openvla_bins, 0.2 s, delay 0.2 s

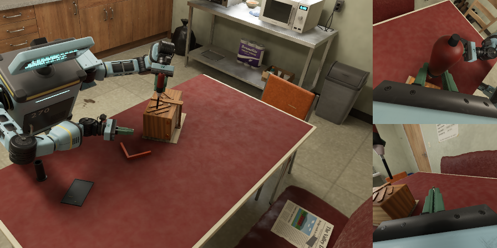R -266 37 1550, 98 11 17, 7 59 -80, 2. L -132 -174 1599, -14 99 -8, -99 -15 -9, 33. Base. Camera 1174, 8 -80 -59

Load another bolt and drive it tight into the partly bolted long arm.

128 128 128 128 128 128 0 110 141 101 126 128 123 52 128 128 128
